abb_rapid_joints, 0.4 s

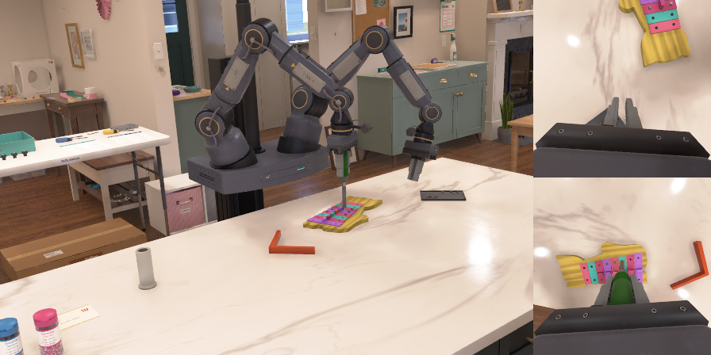R joints -40 49 -11 93 -11 51 18, 443 27 934, -1 0 -100, 35 -94 0, 29. L joints 14 42 -25 95 24 49 44, 441 345 844, 1 -37 -93, -100 -6 1, 12. Torso joints 540. Base. Camera 1759 -1112 1434, -80 52 -28, 56 83 -7
T_ROB_R: MoveAbsJ [-39.7,48.6,-11.3,92.6,-10.9,50.5,18.3], vmax, fine, tool0;
T_ROB_R: g_MoveTo 29.1;
T_ROB_L: MoveAbsJ [13.7,42.0,-24.5,95.0,24.1,48.8,44.2], vmax, fine, tool0;
T_ROB_L: g_MoveTo 11.5;
Set_torso [539.7];
Set_base [0.0,0.0,0.0];

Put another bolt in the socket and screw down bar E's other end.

T_ROB_R: MoveAbsJ [-39.2,48.9,-11.3,93.1,-10.9,49.3,18.1], vmax, fine, tool0;
T_ROB_R: g_MoveTo 0.0;
T_ROB_L: MoveAbsJ [8.9,48.5,-36.2,88.8,20.5,40.4,59.8], vmax, fine, tool0;
Set_base [0.0,-0.1,0.0];
